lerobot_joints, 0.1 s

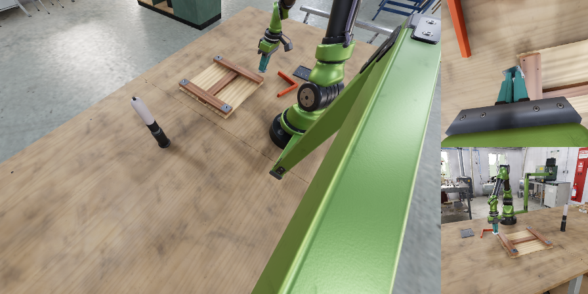R joints 32 19 -10 119 -3 48 -57, 278 -223 68, 4 3 -100, 6 100 3, 7. Camera 19 449 527, 29 -37 -88, -79 -61 0
{"j1.pos": 31.8, "j2.pos": 19.4, "j3.pos": -10.1, "j4.pos": 119.3, "j5.pos": -2.8, "j6.pos": 48.1, "j7.pos": -57.3, "grip.pos": 7}

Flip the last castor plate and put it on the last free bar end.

{"j1.pos": 36.9, "j2.pos": 18.5, "j3.pos": -4.8, "j4.pos": 119.6, "j5.pos": -2.6, "j6.pos": 50.8, "j7.pos": -77.5, "grip.pos": 0}
